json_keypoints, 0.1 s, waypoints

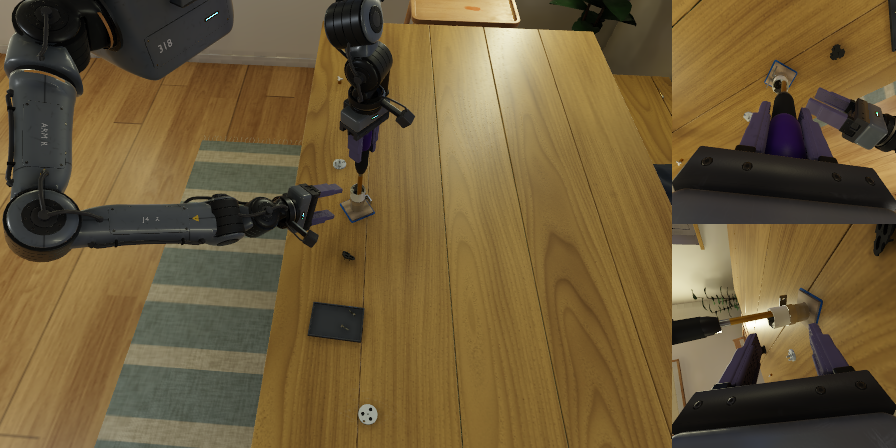R 467 -24 95, 26 85 -45, 1 -47 -88, 60. L 499 49 223, 0 0 -100, -17 -98 1, 34. Base. Camera 851 -548 918, -33 47 -81, 82 58 0
{"right": {"points": [435.9, -126.7, 149.5, 466.7, -5.5, 130.3, 467.2, -43.4, 59.6]}, "left": {"points": [499.8, 49.3, 343.5, 494.6, 21.9, 223.6, 504.0, 75.5, 223.3]}, "base": [0.0, 0.0, 0.000]}

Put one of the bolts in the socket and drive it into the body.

{"right": {"points": [435.6, -126.1, 149.7, 466.3, -4.8, 131.1, 467.1, -42.4, 60.2]}, "left": {"points": [499.9, 49.2, 335.8, 497.7, 38.9, 215.9, 501.2, 58.6, 215.8]}, "base": [0.0, -0.2, 0.000]}
